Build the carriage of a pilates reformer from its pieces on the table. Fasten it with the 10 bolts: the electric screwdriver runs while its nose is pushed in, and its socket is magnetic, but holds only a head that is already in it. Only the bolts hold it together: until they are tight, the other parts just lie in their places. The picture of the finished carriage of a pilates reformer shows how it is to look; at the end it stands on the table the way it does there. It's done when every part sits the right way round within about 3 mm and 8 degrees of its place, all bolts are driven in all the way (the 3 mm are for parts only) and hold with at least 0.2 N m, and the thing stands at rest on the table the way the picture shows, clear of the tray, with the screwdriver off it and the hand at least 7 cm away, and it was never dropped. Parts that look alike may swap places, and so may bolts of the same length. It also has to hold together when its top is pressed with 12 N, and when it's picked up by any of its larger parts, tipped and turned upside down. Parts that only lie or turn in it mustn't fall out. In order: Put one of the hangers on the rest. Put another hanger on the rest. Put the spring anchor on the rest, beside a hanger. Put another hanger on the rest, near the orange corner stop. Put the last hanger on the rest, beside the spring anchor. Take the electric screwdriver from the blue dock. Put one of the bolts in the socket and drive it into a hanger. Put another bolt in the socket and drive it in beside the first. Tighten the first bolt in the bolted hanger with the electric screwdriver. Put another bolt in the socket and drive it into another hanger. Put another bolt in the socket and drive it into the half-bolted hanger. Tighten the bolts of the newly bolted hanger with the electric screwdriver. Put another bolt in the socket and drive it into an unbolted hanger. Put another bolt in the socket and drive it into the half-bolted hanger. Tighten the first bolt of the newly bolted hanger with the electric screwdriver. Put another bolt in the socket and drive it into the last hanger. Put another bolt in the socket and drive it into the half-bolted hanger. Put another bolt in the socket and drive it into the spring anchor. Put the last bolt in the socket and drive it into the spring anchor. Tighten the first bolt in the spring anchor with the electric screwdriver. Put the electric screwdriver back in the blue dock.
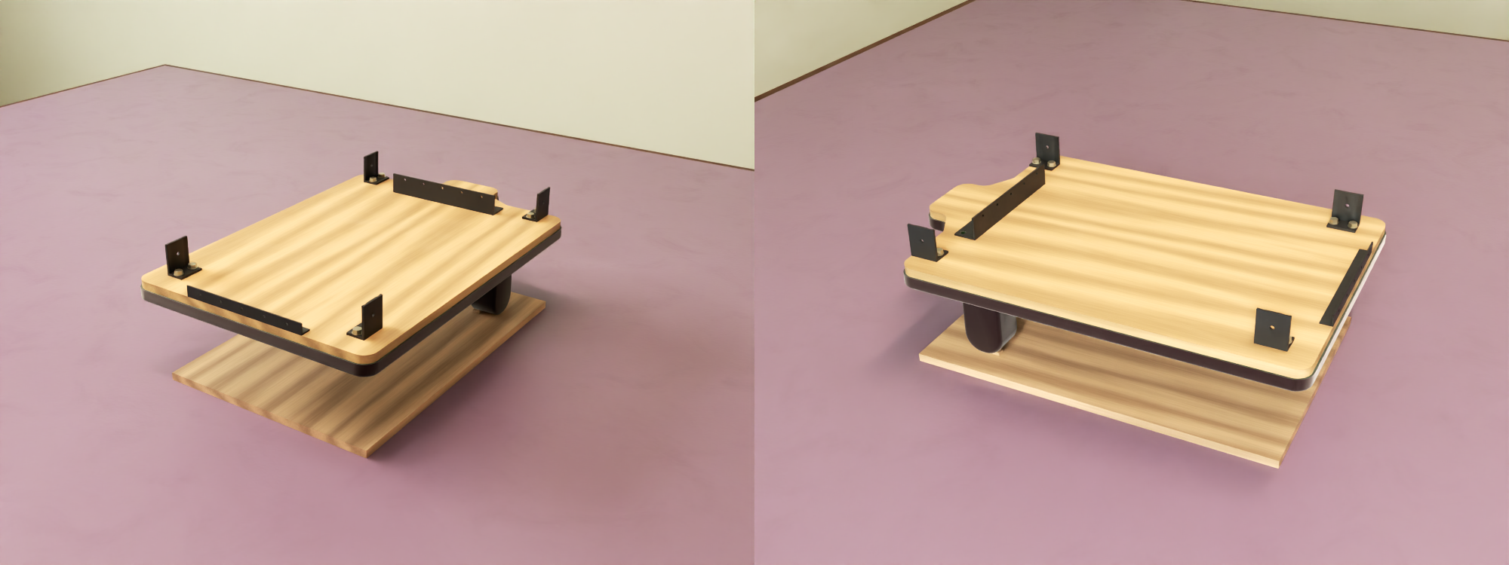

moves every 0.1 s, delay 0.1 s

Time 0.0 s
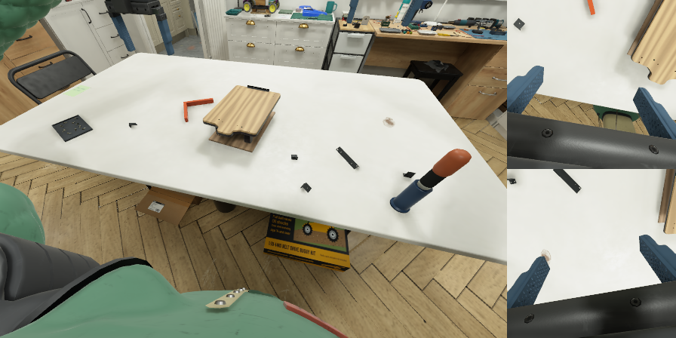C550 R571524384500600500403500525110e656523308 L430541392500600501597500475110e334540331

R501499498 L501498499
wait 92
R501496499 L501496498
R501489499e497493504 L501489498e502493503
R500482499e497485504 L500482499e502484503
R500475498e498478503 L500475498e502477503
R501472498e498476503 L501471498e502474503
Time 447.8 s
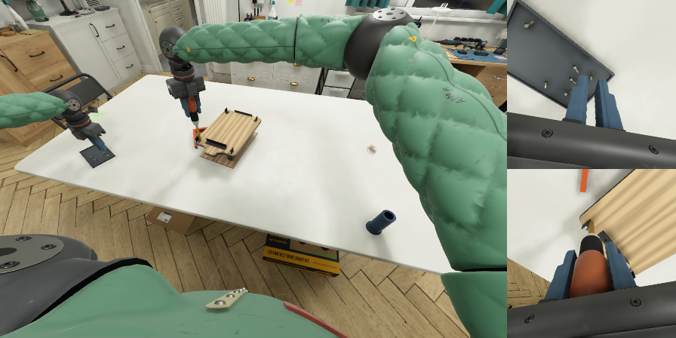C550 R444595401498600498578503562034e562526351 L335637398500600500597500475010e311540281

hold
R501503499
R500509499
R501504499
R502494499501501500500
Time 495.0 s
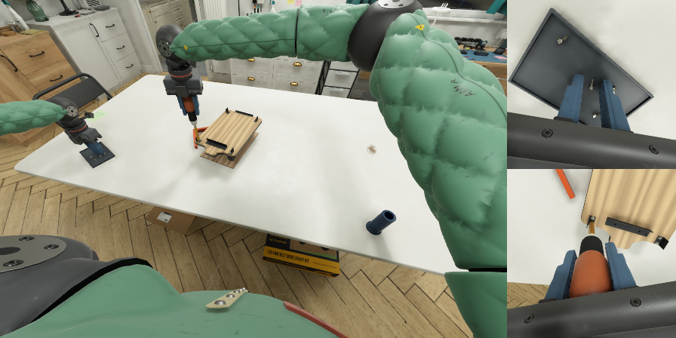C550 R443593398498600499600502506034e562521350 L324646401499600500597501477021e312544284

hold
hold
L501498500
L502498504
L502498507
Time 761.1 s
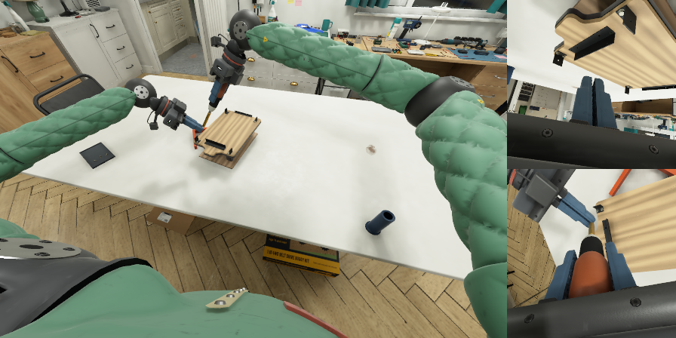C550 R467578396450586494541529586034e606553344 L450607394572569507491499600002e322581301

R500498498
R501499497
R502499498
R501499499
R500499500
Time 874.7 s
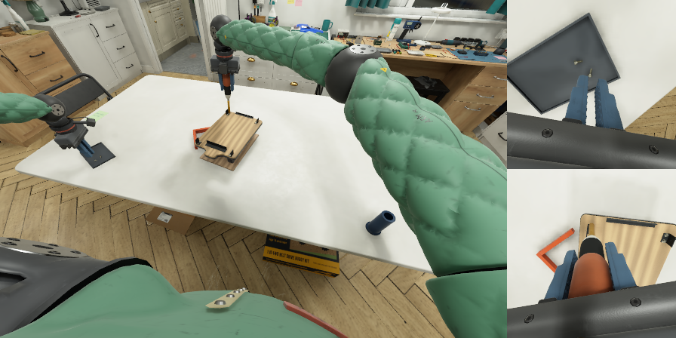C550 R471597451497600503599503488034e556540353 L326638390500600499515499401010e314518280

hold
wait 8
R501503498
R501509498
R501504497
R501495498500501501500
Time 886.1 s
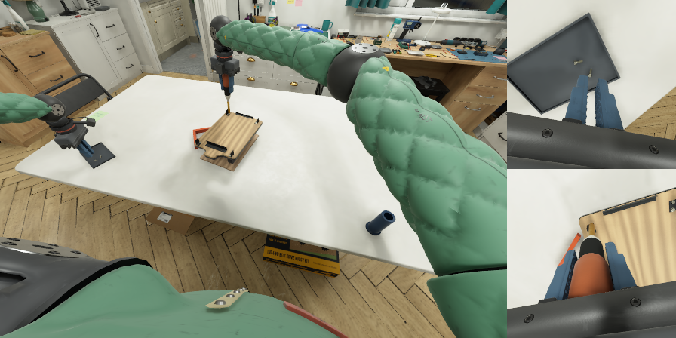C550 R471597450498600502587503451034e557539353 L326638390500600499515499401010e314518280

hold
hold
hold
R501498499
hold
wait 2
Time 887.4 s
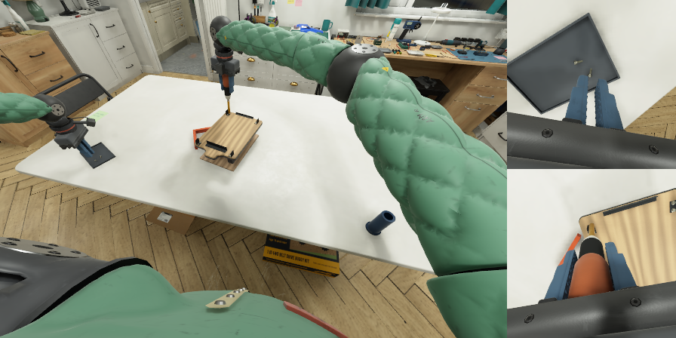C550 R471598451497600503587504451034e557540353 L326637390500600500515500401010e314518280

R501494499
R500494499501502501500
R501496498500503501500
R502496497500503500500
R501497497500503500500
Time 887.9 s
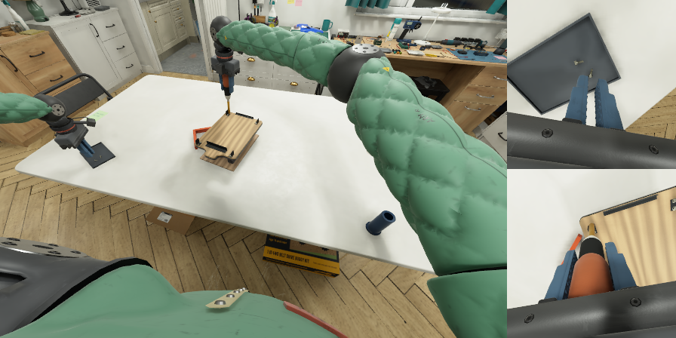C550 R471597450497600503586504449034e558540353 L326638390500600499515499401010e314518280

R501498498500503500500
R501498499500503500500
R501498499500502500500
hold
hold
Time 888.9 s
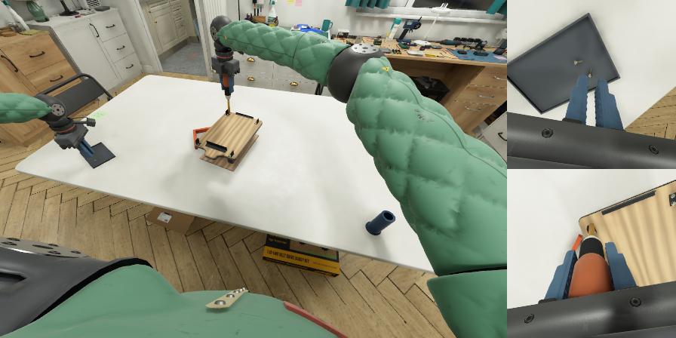C550 R471597450497600502583503444034e557540353 L326638390500600499515499401010e314518280

hold
hold
hold
hold
R500500498
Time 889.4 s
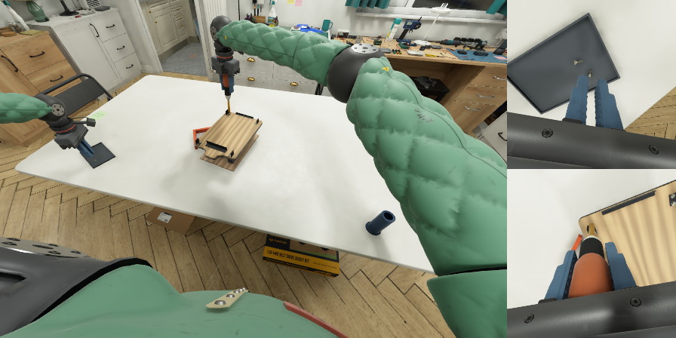C550 R471597450497600502583503444034e557540353 L326638390500600499515499401010e314518280

R500506498
R501508498
R501500498500501500500
R501493498
R501493499501502501500
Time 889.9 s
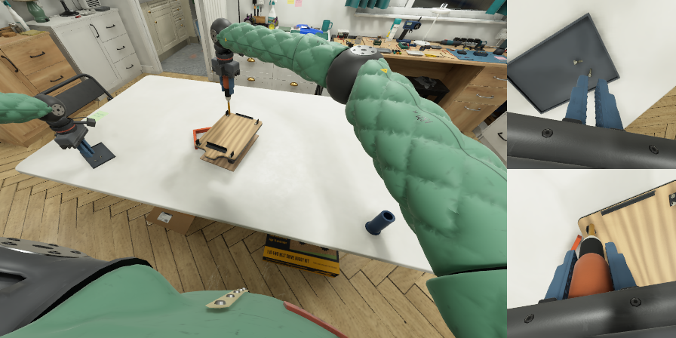C550 R471598450498600502582503443034e557540353 L326637390500600500515500401010e314518280

R502495499501503501500
R501496498500503500500
R500496497500503500500
R500497498500503500500
R501497499500503500500
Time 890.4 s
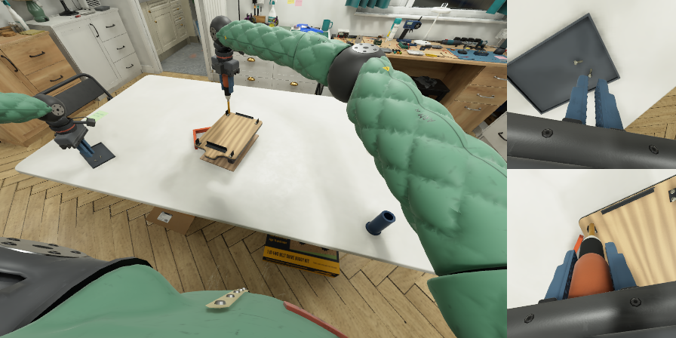C550 R471597450497600503580504439034e558539353 L326637390500600499515499401010e314518280

hold
hold
hold
hold
hold
R501498498
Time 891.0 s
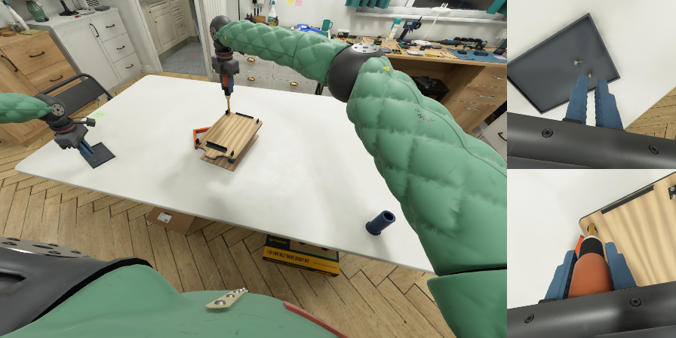C550 R471597450498600502578503437034e557539353 L326638390500600499515499401010e314518280

hold
hold
hold
hold
hold
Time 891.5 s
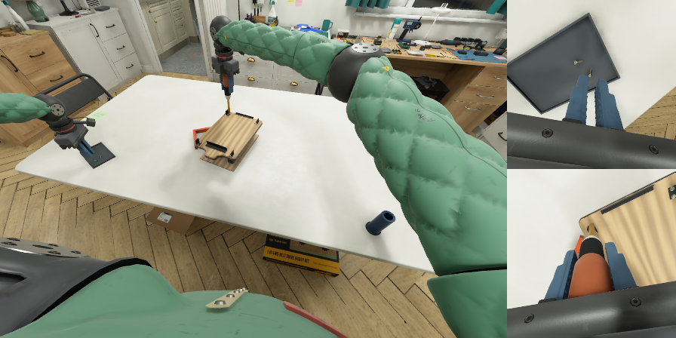C550 R471597450498600502578503437034e557539353 L326638390500600499515499401010e314518280

R501499498
R501504498
R500508498500501500500
R501503498
R501494498
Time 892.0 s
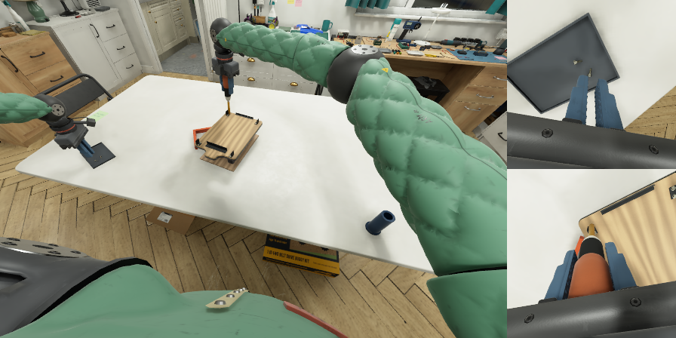C550 R471598450498600503578504437034e557540353 L326637390500600500515500401010e314518280

R501493499500502501500
R501496499500503501500
R501496498500503500500
R501496497500503500500
R501497497501503500500
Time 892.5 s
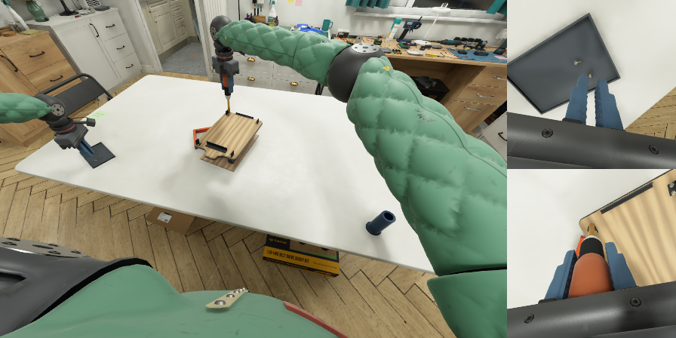C550 R471597450498600502575503434034e557539352 L326638390500600499515499401010e314518280

R501497498501503500500
R501497499500502500500
hold
R501498498
hold
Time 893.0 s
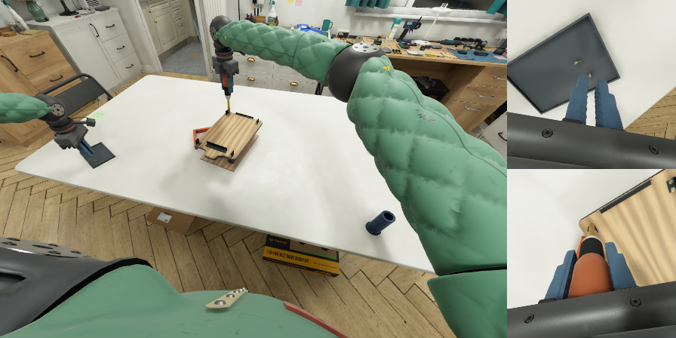C550 R471597450498600503572503431034e558539353 L326638390500600499515499401010e314518280

hold
hold
hold
hold
hold
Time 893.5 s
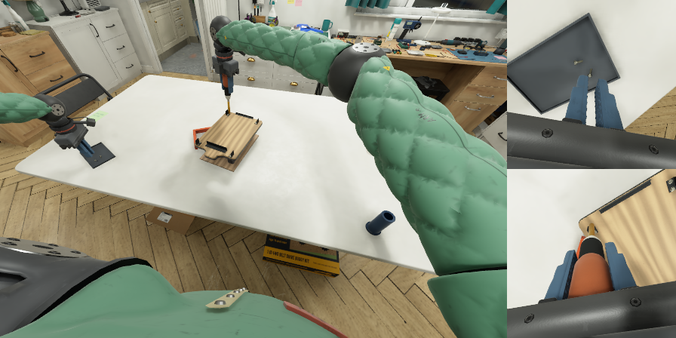C550 R471597450498600503573503431034e558539353 L326638390500600499515499401010e314518280

hold
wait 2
R500503498
R500509498
R500505498500501501500
R500496498
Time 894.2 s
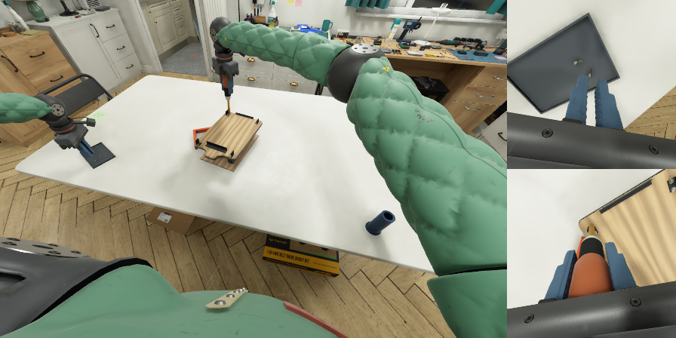C550 R471598450498600503572503431034e557540353 L326637390500600500515500401010e314518280

R500494498500501501500
R501496498500502500500
R502496498500503500500
R501497498500503500500
R501497498500503500500
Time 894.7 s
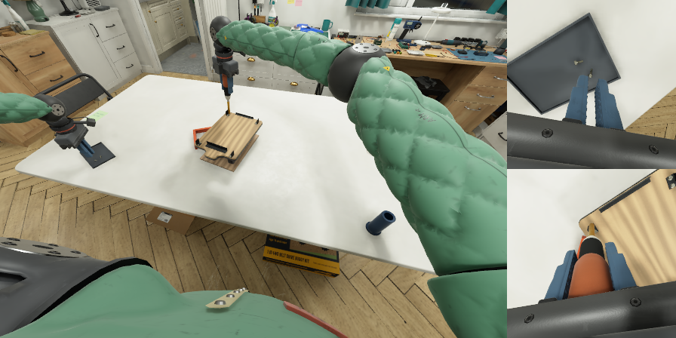C550 R471597450498600502570503429034e558539352 L326638390500600499515499401010e314518280

R500497498500504500500
hold
hold
hold
hold
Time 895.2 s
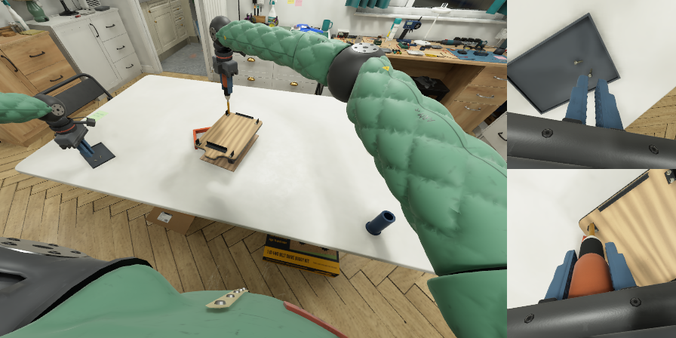C550 R471597450498600502567503426034e557539353 L326638390500600499515499401010e314518280

hold
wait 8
R501500498
R501507498
R502508499501501500500
R502499499
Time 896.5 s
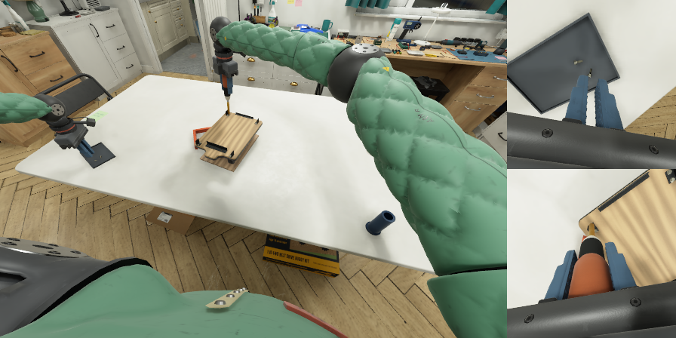C550 R471598450497600502567503426034e558540353 L326638390500600499515499401010e314518280

R502493499
R501495499500502499500
R501495498501503500500
R501495498501503500500
R502495498501503501500
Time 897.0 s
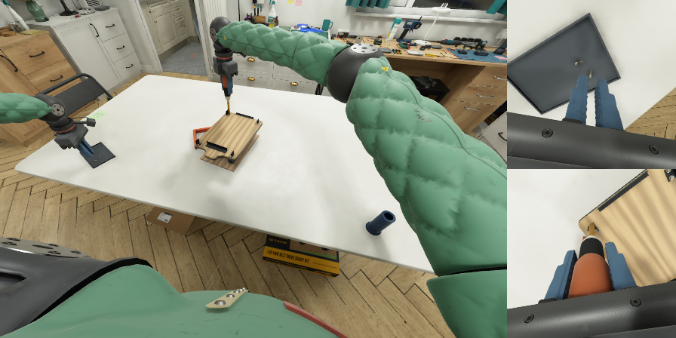C550 R471598450498600502565503424034e558539352 L326638390500600499515499401010e314518280

R501496498501504500500
R501496499500503500500
hold
hold
hold
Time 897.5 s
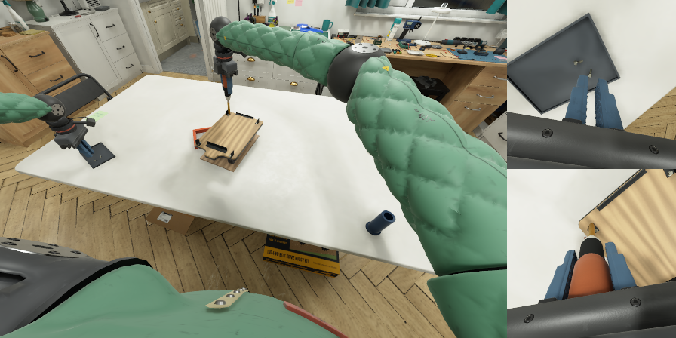C550 R471598450498600502561503421034e557539352 L326638390500600499515499401010e314518280

hold
hold
hold
R501500498
R500506498501501500500
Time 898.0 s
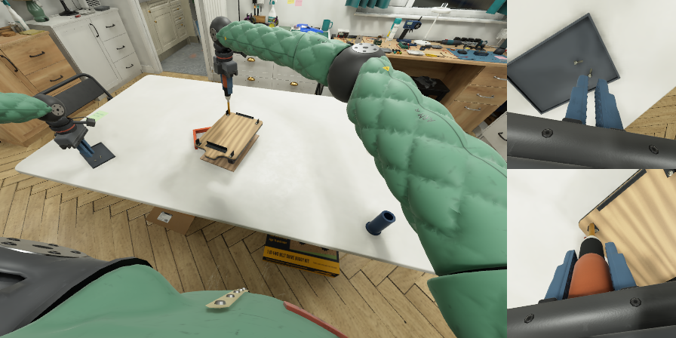C550 R471598450498600502561503421034e558539352 L326637390500600499515499401010e314518280

hold
R500498499
R501494499500501501500
R501496499500502501500
R501496498501503501500
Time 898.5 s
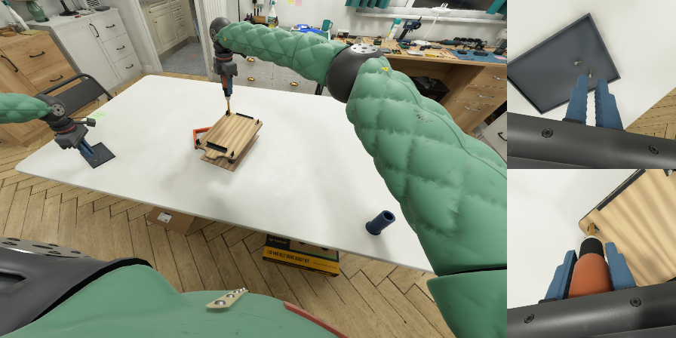C550 R471598450498600502559503420034e557540353 L326638390500600499515499401010e314518280

R501496498501503500500
R501496498501503501500
R501497499501504501500
hold
R500497499501501500500
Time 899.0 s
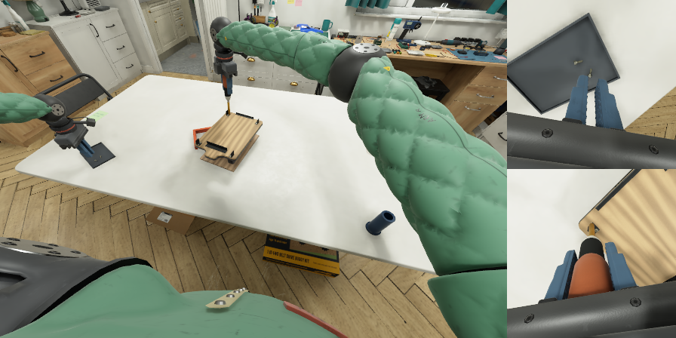C550 R471598450497600502555503416034e558539353 L326638390500600499515499401010e314518280

R500497499501501500500
hold
hold
hold
hold
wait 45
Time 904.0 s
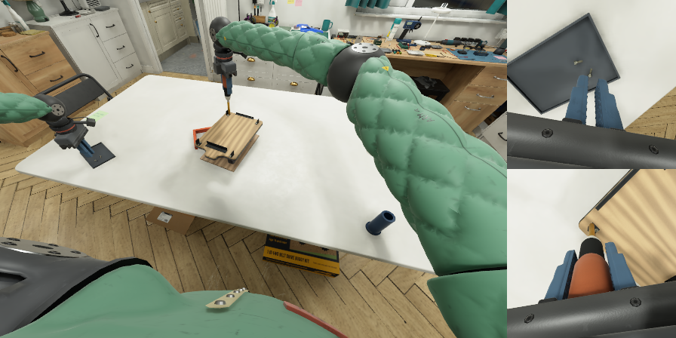C550 R471598450498600502554503416034e557539353 L326638390500600499515499401010e314518280

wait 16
R501499498
R502505498
R502508499
R502502499
R501495499500501500500
R501495499500503500500
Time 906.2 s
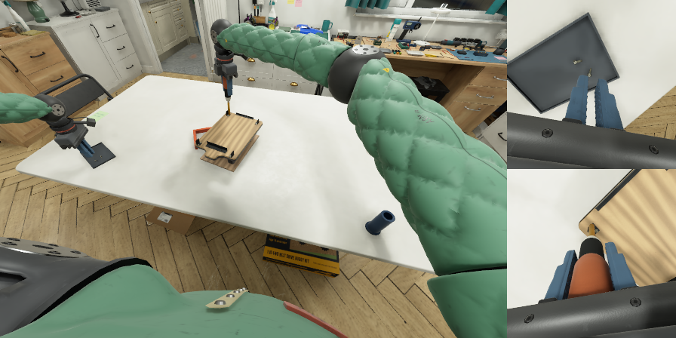C550 R471598450497600503555504416034e558540353 L326637390500600500515500401010e314518280

R501496499500503500500
R501497498501503500500
R501497497501504500500
R501497498501504500500
R501497499500503500500
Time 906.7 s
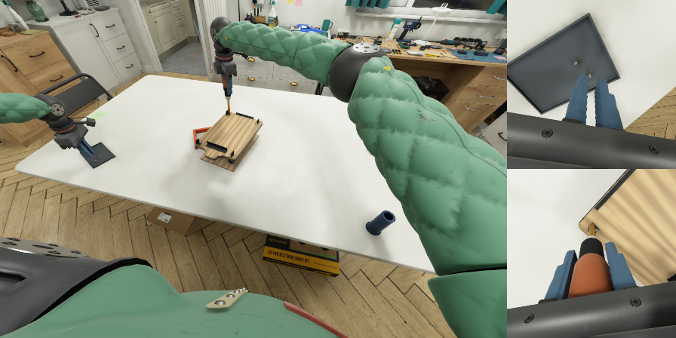C550 R472598450498600502550503414034e558539353 L326638390500600499515499401010e314518280

hold
hold
R501497498
hold
hold
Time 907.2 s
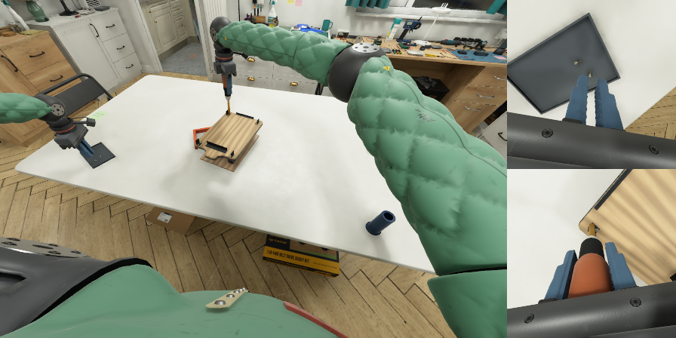C550 R472598450498600502547503412034e558539353 L326638390500600499515499401010e314518280

hold
R501497498501501500500
hold
hold
hold
hold
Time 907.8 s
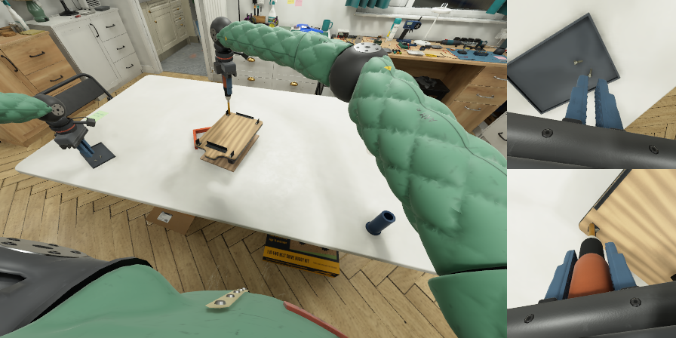C550 R472598449498600503547503412034e558539353 L326638390500600499515499401010e314518280

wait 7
R501500499
R501506499
R501507499
R502499499
R501498498
hold
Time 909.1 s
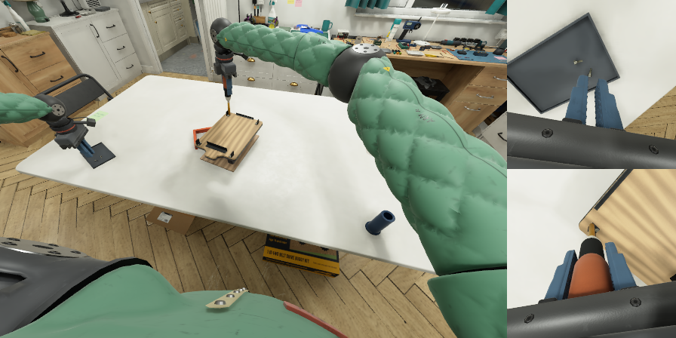C550 R472598450498600503547503412034e558540353 L326638390500600499515499401010e314518280

hold
hold
hold
hold
hold
